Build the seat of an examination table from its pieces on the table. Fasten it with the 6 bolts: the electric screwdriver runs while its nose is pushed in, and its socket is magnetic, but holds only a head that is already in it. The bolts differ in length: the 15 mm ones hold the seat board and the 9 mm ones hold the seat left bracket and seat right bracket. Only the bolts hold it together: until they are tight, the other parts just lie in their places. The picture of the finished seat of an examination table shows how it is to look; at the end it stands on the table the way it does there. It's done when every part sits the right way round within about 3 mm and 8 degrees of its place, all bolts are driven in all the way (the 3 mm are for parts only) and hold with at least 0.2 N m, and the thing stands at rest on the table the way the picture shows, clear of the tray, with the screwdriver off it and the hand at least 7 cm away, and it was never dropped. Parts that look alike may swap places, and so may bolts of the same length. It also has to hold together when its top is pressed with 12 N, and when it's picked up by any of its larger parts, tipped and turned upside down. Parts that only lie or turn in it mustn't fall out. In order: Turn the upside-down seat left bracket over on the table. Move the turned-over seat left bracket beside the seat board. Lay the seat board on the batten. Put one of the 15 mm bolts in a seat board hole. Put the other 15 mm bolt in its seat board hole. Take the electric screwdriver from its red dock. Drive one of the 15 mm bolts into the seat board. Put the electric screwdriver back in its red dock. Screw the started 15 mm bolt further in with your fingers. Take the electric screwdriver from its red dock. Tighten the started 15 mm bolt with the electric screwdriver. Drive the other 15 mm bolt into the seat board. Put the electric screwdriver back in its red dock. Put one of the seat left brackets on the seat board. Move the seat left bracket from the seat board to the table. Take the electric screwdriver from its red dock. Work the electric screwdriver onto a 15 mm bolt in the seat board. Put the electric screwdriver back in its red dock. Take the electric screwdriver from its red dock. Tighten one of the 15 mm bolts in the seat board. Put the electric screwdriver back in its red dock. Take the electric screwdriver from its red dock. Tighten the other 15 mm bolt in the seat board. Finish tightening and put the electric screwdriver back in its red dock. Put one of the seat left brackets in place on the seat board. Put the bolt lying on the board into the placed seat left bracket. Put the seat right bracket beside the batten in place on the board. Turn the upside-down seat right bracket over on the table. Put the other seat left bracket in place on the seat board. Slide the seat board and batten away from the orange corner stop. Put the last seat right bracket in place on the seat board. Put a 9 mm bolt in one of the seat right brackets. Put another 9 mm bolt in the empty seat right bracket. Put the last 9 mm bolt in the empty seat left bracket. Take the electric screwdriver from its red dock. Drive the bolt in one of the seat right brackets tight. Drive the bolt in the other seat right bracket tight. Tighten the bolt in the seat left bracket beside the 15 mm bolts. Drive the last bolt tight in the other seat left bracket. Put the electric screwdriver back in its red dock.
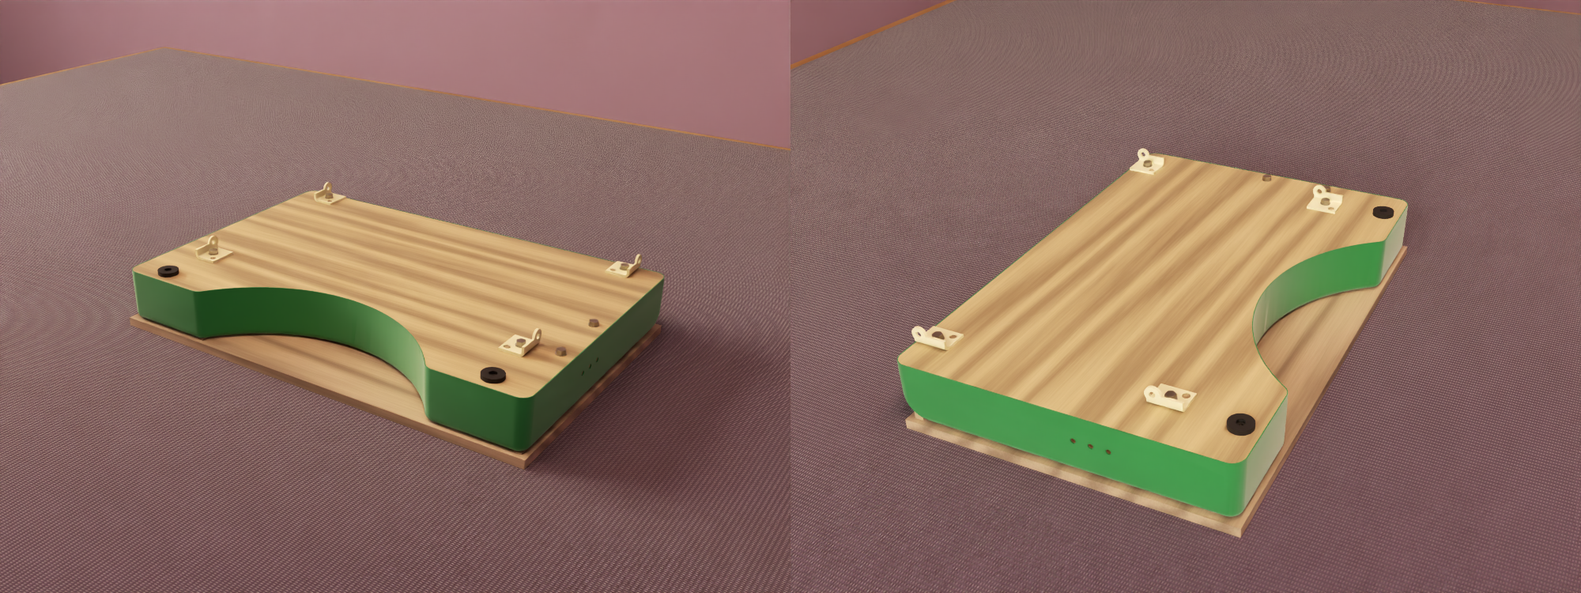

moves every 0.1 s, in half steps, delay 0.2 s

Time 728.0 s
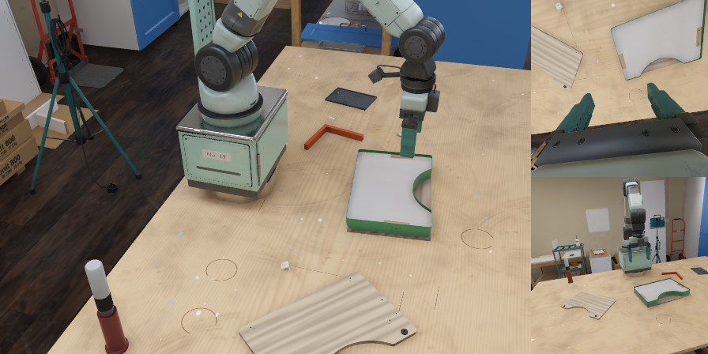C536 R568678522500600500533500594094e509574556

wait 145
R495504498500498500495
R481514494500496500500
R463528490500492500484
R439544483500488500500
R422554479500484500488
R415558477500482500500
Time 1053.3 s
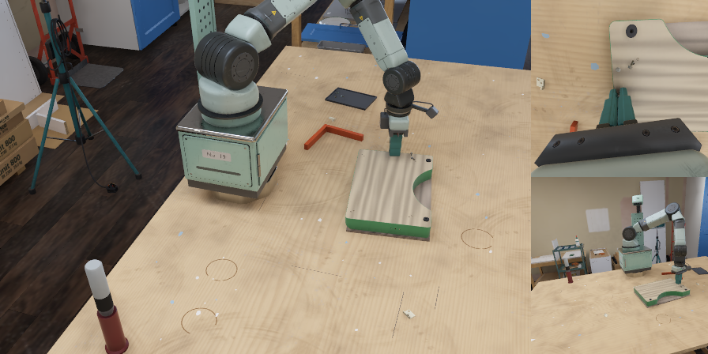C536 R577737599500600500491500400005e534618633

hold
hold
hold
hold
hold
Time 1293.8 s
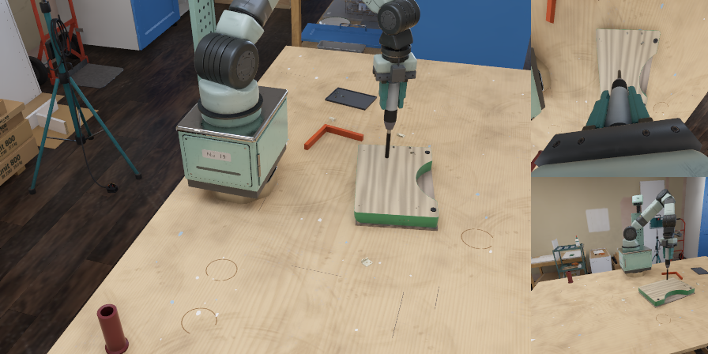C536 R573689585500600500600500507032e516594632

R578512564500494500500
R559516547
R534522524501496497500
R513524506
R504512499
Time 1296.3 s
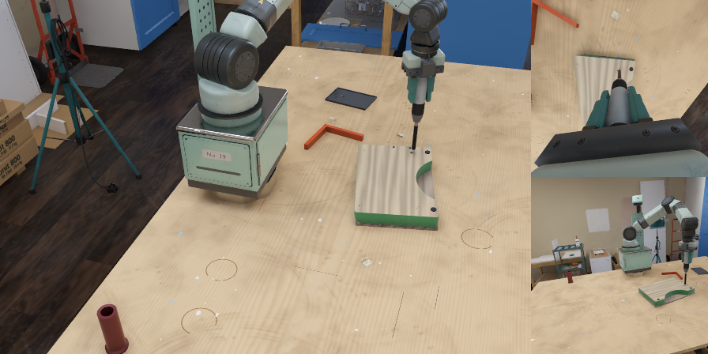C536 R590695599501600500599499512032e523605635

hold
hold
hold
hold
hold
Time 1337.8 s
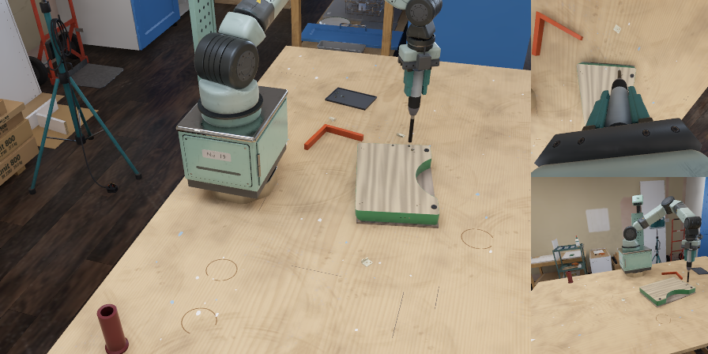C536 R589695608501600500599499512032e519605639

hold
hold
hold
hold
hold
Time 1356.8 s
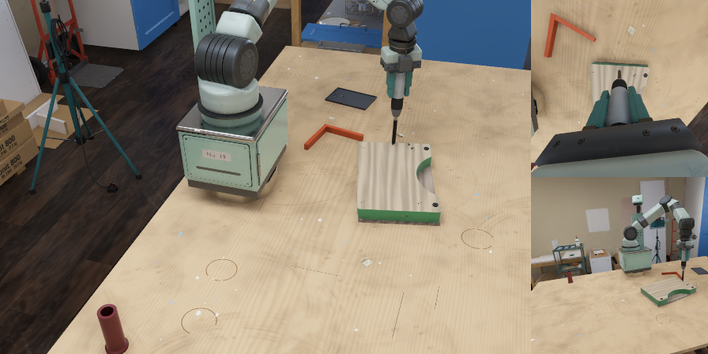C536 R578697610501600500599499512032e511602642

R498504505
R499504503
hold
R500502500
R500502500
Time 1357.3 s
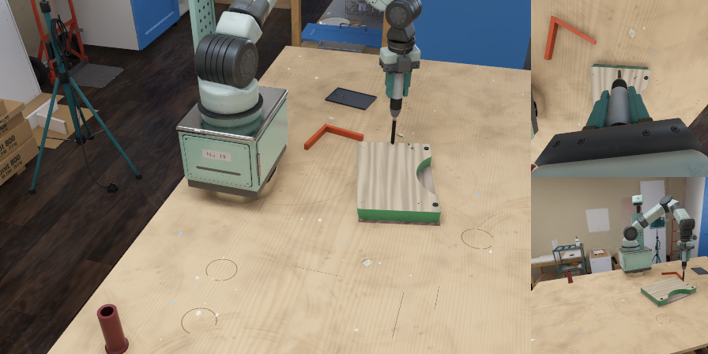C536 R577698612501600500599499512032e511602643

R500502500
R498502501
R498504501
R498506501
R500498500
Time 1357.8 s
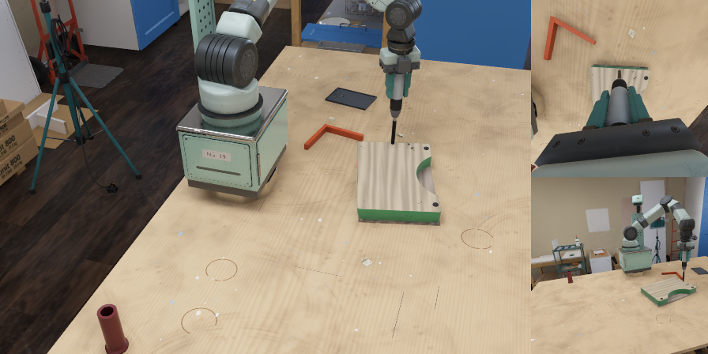C536 R577698612501600500599499512031e511603643

hold
hold
hold
hold
hold
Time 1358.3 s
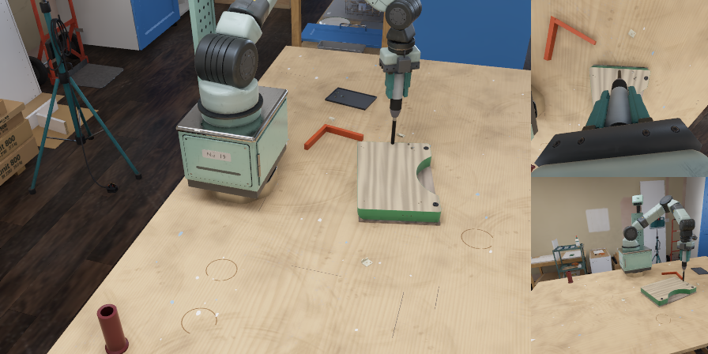C536 R577698612501600500599499512032e511602643

R500498500498500501500
hold
hold
hold
hold
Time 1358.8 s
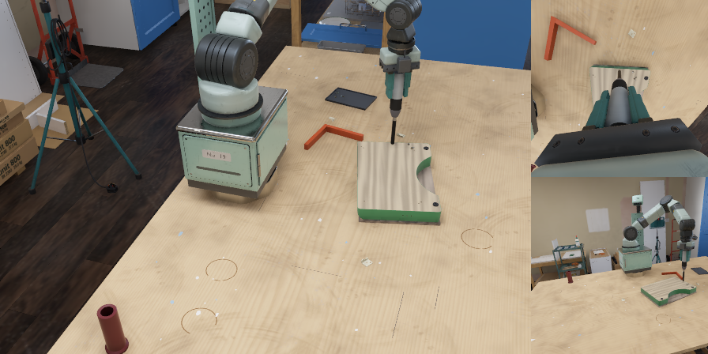C536 R577698612501600500599499512032e511602643

R499500498
R497502499
hold
hold
R500502500
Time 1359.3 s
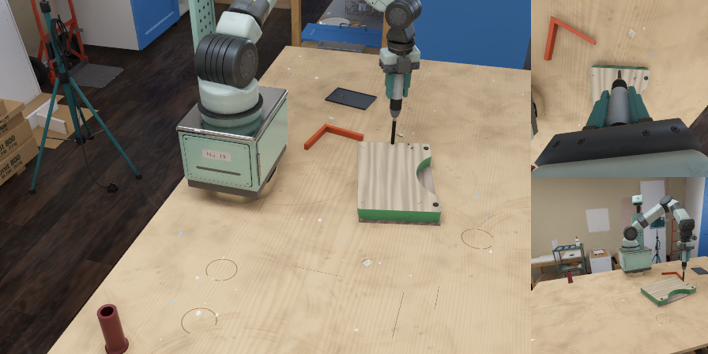C536 R577698612501600500599499512031e511602643

hold
R500504500
R500502500
hold
hold
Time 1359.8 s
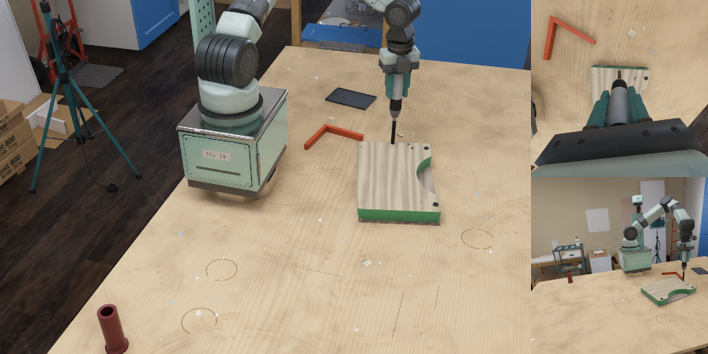C536 R577698612501600500599499512031e511602643

hold
hold
hold
hold
hold
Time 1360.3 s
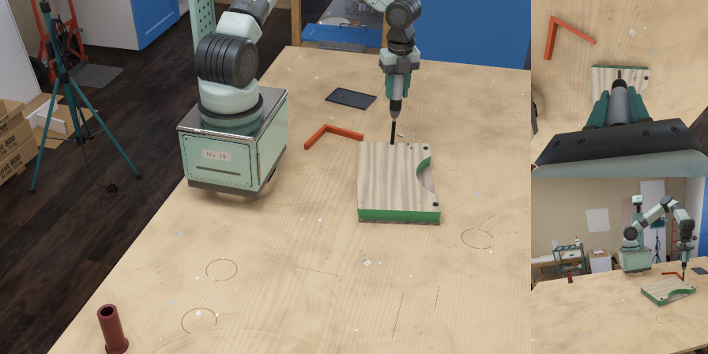C536 R577698612501600500599499512031e511602643

hold
hold
hold
hold
hold
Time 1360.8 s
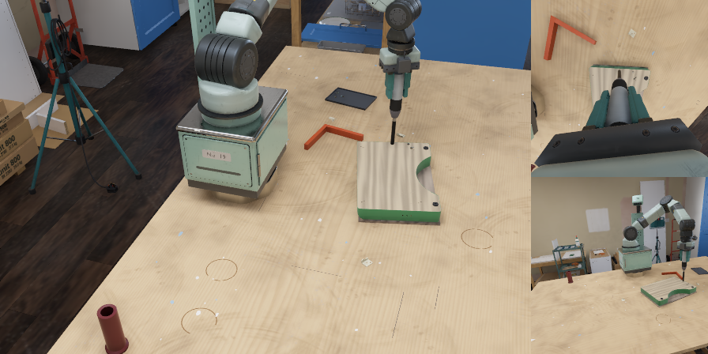C536 R577698612501600500599500512031e511603643

hold
hold
hold
R501502502
hold
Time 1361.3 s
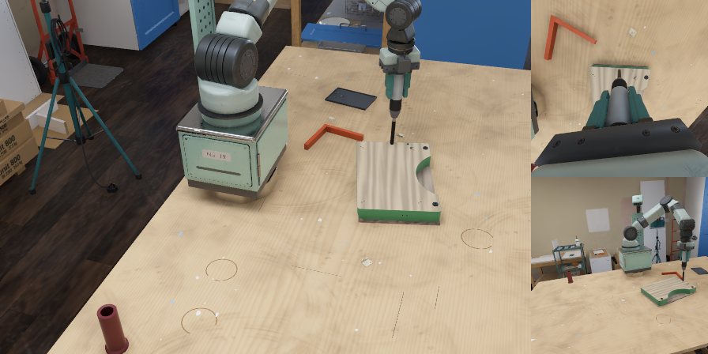C536 R577698612501600499599500512031e511603643

hold
hold
R500500500
hold
hold
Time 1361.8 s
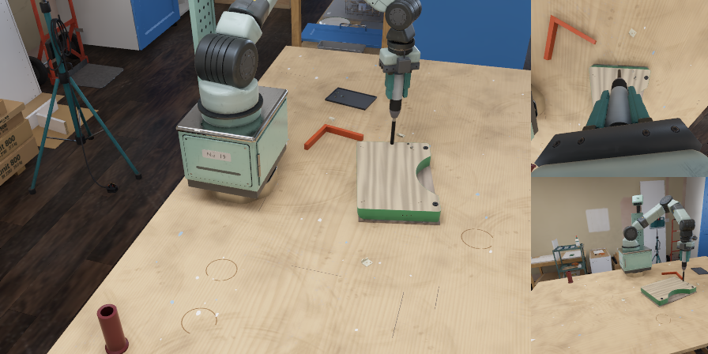C536 R577698612500600499599500512032e511603643

R500502500
R500500500
hold
hold
hold
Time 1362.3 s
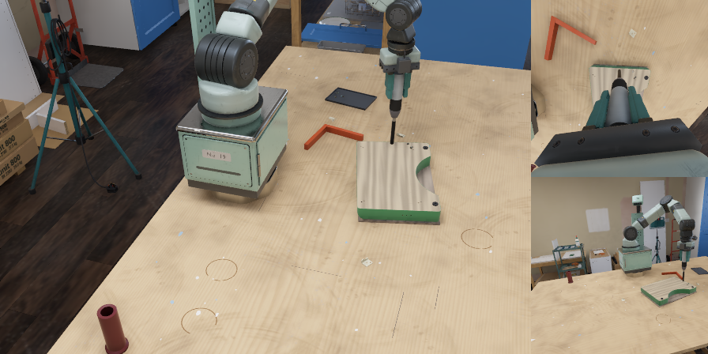C536 R577698612500600500599500512031e511603643

R500502500
R500500500
R500500500
hold
hold
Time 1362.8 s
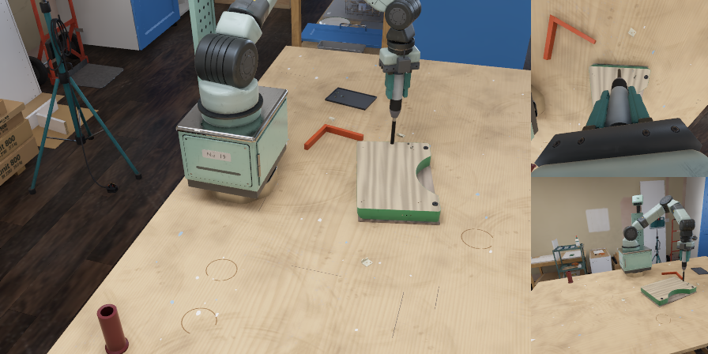C536 R577698612501600499599499512031e511603643

hold
hold
hold
R500502500
R500500500
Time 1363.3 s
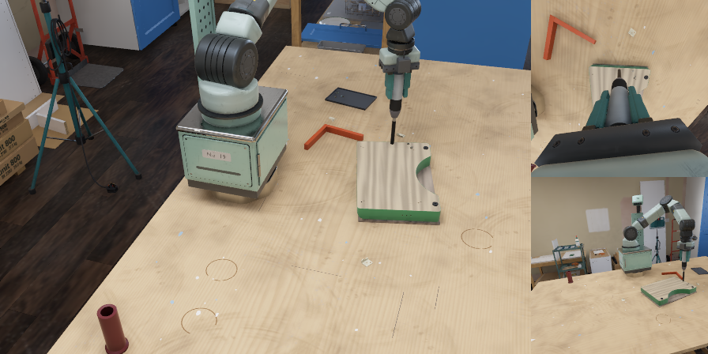C536 R577698612501600499599499512031e511603643

hold
R501502502
R500500500
hold
hold
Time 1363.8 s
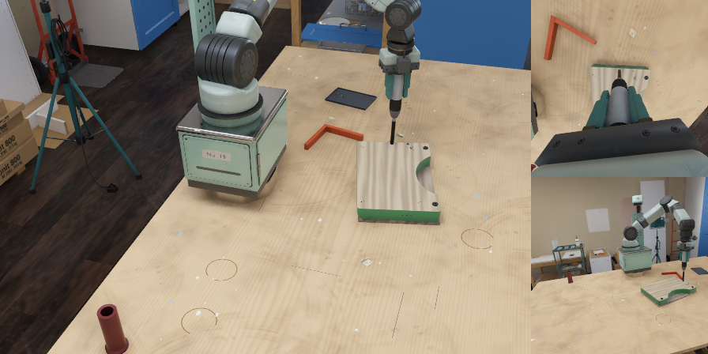C536 R577698612500600501599500512031e512602643

hold
R500502500
R500500500500500500500
R500500500
hold
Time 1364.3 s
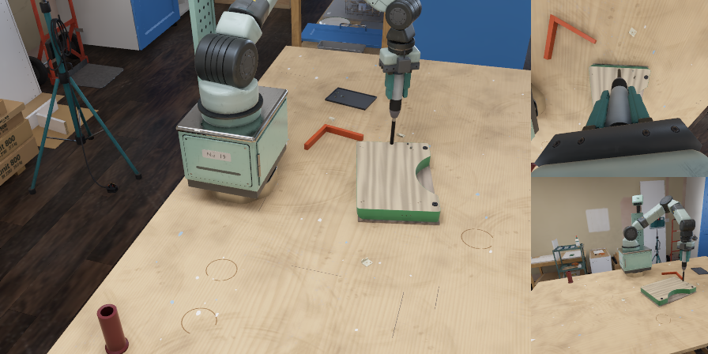C536 R577698612500600499599500512031e511603643

hold
hold
hold
hold
hold
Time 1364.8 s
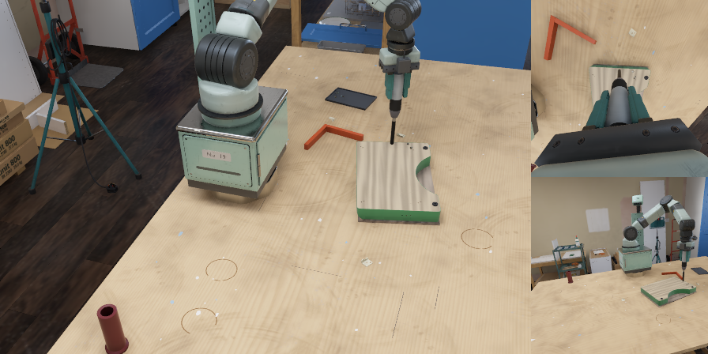C536 R577698612500600500599500512032e511602643

hold
hold
hold
hold
hold
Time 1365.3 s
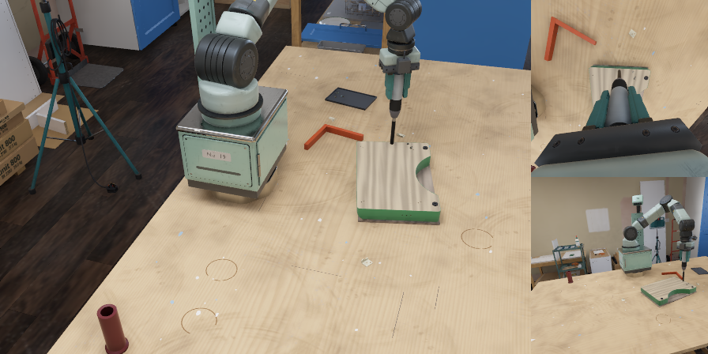C536 R577698612500600501599499511031e512602642

hold
hold
hold
hold
hold
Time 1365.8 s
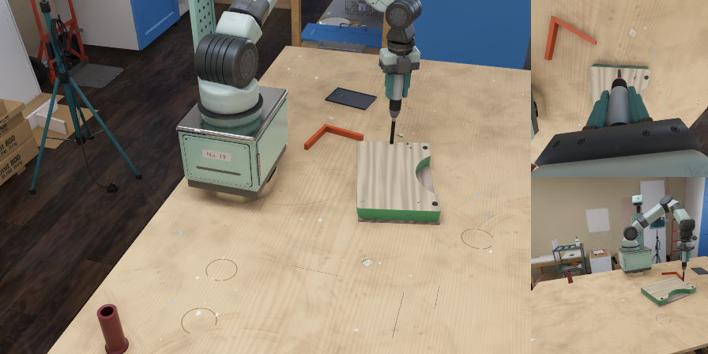C536 R577699612500600500599500512032e511602643

hold
hold
hold
hold
hold
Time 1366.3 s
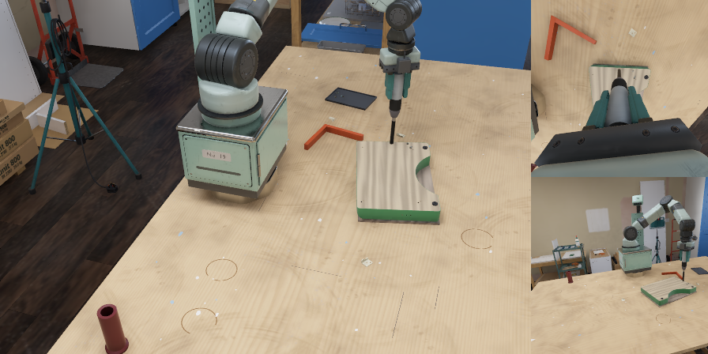C536 R577698612500600500599500512031e511603643

hold
hold
hold
hold
hold
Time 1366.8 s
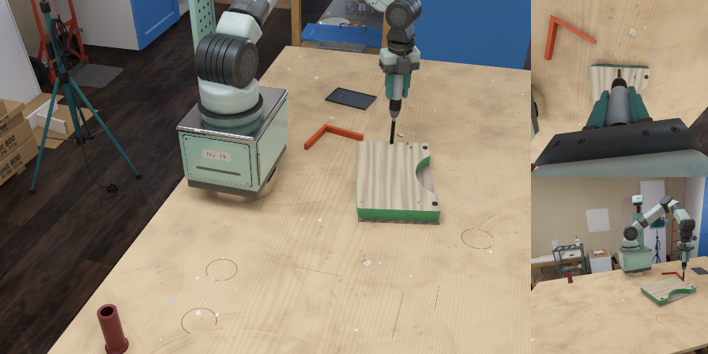C536 R577698612500600499599500512031e511603643

hold
hold
hold
hold
hold
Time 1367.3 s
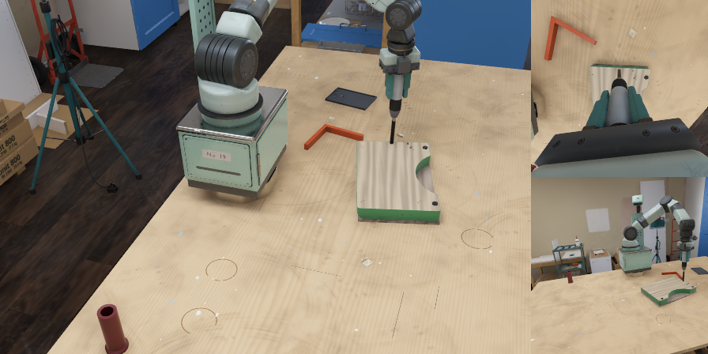C536 R577698612500600500599500512032e512602643

hold
hold
hold
hold
hold
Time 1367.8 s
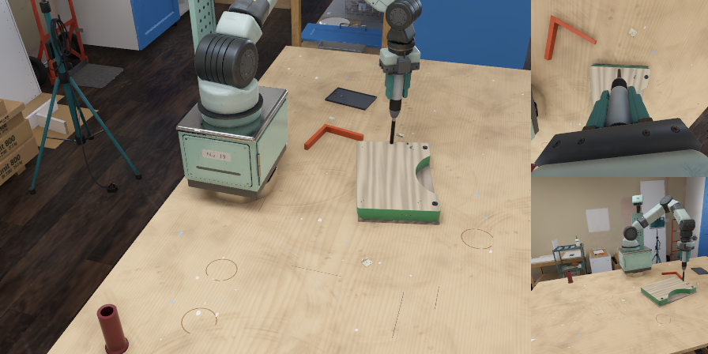C536 R577698612500600500599500512032e511602643

hold
hold
hold
hold
hold
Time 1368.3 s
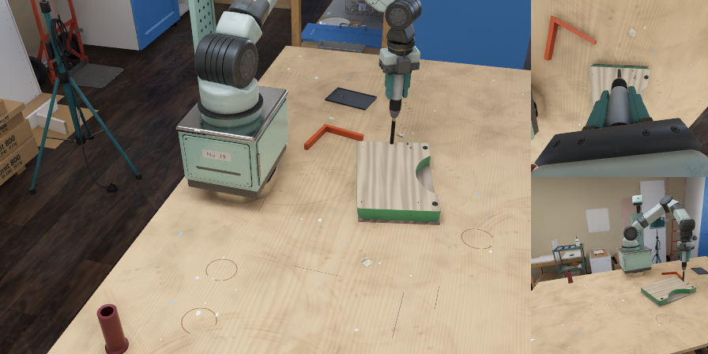C536 R577699612500600501599500512032e512602643

hold
hold
hold
hold
hold
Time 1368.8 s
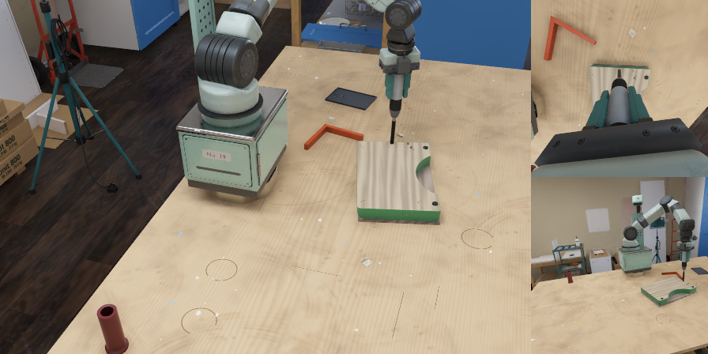C536 R577698612501600500599499512032e511602643

hold
hold
hold
hold
hold
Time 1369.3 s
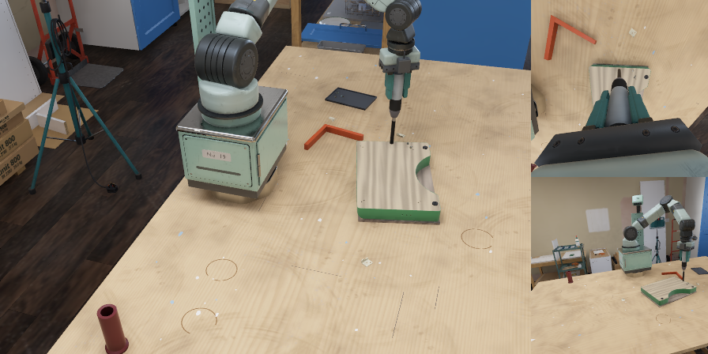C536 R577698612500600499599500512031e511603643

hold
hold
hold
hold
hold
